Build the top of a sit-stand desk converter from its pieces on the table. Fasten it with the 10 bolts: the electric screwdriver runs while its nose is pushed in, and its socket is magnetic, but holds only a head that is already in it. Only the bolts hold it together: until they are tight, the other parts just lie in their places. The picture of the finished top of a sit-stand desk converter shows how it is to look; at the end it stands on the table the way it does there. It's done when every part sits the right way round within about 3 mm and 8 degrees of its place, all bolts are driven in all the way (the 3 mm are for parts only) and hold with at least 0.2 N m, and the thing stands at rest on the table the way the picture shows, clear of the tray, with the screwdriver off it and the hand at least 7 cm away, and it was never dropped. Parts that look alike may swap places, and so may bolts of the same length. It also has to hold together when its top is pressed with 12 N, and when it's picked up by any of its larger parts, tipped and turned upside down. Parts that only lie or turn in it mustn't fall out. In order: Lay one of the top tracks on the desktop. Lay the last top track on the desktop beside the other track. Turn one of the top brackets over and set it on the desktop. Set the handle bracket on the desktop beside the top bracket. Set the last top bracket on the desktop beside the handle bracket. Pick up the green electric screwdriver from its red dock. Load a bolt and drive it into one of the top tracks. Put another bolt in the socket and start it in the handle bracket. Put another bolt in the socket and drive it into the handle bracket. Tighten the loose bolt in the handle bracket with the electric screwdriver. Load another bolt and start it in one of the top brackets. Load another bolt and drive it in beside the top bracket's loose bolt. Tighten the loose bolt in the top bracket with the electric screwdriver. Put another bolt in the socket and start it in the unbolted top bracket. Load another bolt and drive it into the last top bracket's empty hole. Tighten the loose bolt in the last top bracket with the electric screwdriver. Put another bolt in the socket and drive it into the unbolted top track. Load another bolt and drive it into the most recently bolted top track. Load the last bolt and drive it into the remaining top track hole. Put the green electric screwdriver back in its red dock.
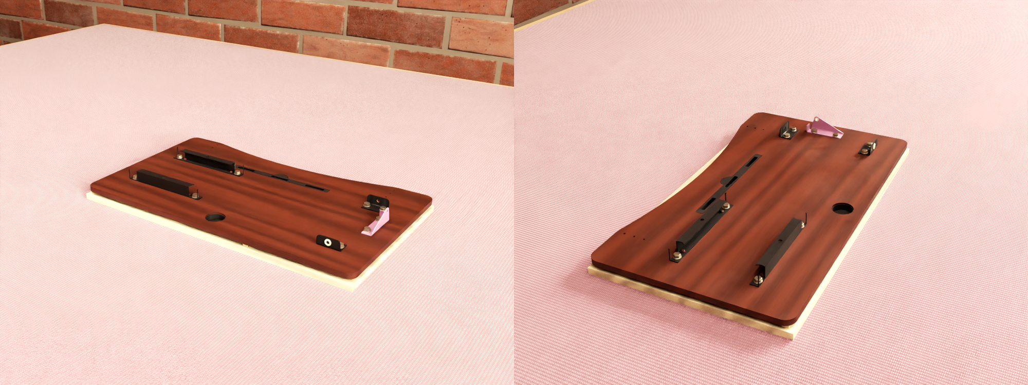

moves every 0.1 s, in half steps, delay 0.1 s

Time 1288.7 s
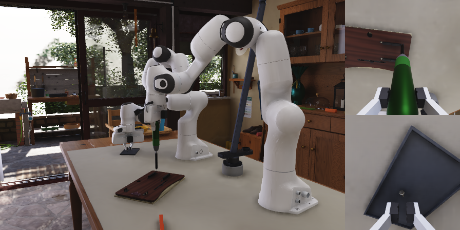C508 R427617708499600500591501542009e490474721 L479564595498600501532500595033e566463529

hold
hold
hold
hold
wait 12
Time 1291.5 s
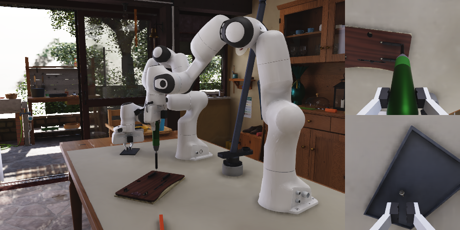C508 R427617708499600500591501542009e490474721 L479564595498600501532500595033e566463529

hold
hold
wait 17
L500502500
L500506500
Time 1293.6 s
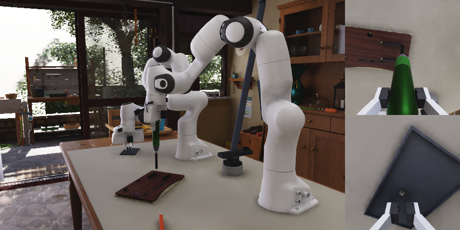C508 R427617708499600500591501542009e490474721 L479564595498600501532500595033e566463529

L500510500
L500508500
L500504500
hold
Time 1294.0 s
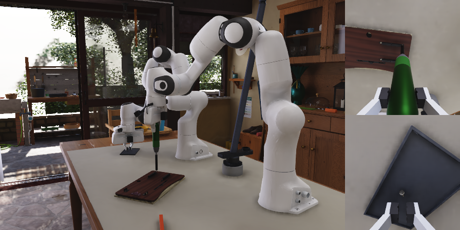C508 R427617708499600500591501542009e490474721 L479566595498600501532500595033e565464529

hold
L500498500
hold
hold
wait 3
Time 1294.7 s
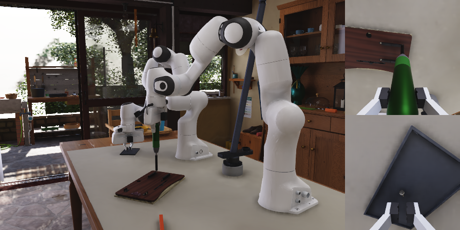C508 R427617708499600500591501542009e490474721 L479566595498600501532500595033e565464529

hold
hold
hold
hold
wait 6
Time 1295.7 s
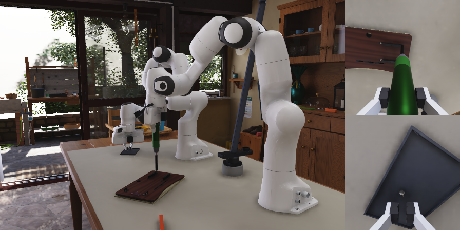C508 R427617708499600500591501542009e490474721 L479566595498600501532500595033e565464529

hold
hold
hold
hold
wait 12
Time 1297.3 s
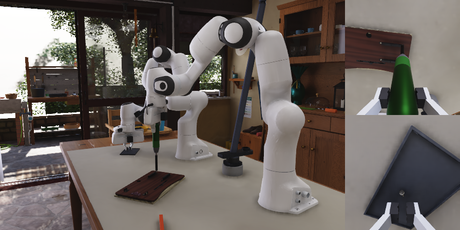C508 R427617708499600500591501542009e490474721 L479566595498600501532500595033e565464529

hold
hold
hold
hold
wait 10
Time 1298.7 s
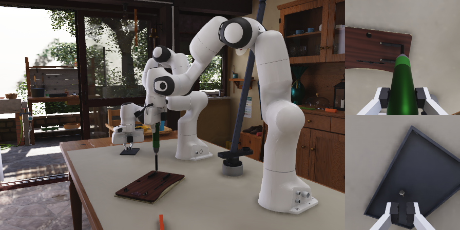C508 R427617708499600500591501542009e490474721 L479566595498600501532500595033e565464529

hold
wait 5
L500500500
L500502500
L500506500
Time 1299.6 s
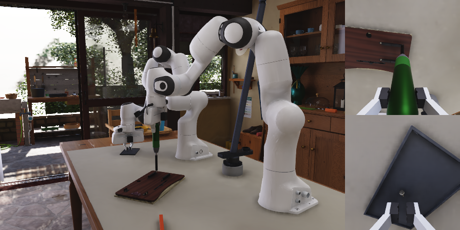C508 R427617708499600500591501542009e490474721 L479567595498600501532500595033e565464529

L500506500
L500506500
L500506500
hold
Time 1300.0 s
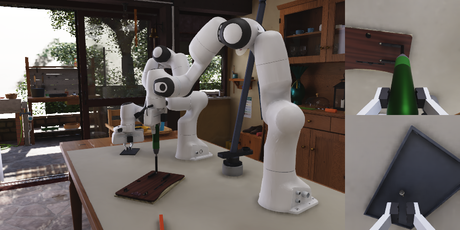C508 R427617708499600500591501542009e490474721 L479568595498600501532500595033e564464530

L500502500
hold
hold
hold
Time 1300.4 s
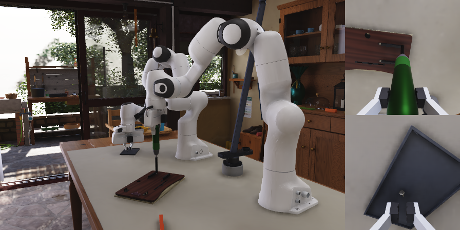C508 R427617708499600500591501542009e490474721 L479569595498600501532500595033e564464530

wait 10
L500504500
L500508500
L500512500
L500512500
hold
hold
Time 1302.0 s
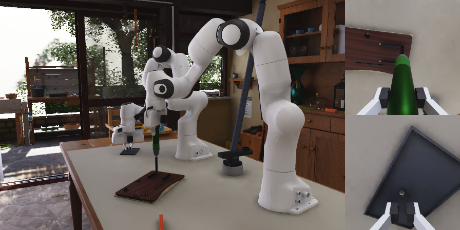C508 R427617708499600500591501542009e490474721 L479570595498600501532500595033e563465530

L502508499
L502510499
hold
hold
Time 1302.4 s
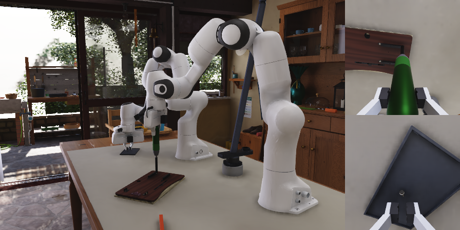C508 R427617708499600500591501542009e490474721 L479570595498600501532500595033e563465530

hold
L500510500
hold
L502510499
